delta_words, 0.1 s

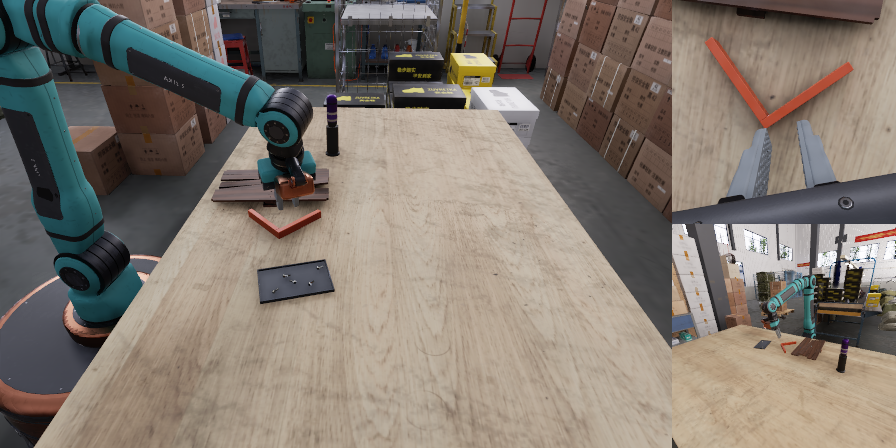R -114 475 756, -9 96 26, 93 -1 36, 25. Base. Camera 572, -1 58 82, 100 1 0

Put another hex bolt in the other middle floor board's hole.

R right 16 near 59 tipaway 12 cw 19 tipleft 2 B500500500
